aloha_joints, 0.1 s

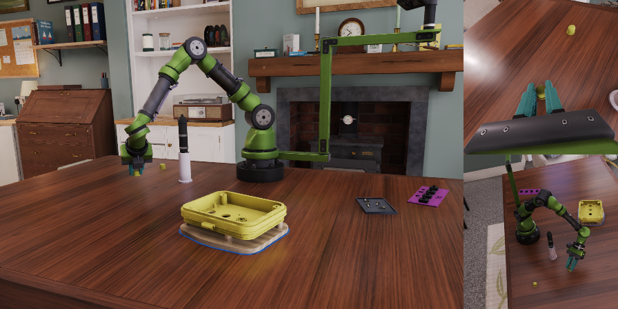R joints 53 41 18 105 -87 80 -59, 216 -369 50, -53 -48 -70, -67 74 -1, 21. Camera 1210 401 343, -90 -38 -20, -38 92 -2
[0.923, 0.714, 0.317, 1.824, -1.516, 1.401, -1.036, 0.22]

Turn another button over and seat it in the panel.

[0.925, 0.650, 0.330, 1.831, -1.324, 1.290, -1.092, 0.17]
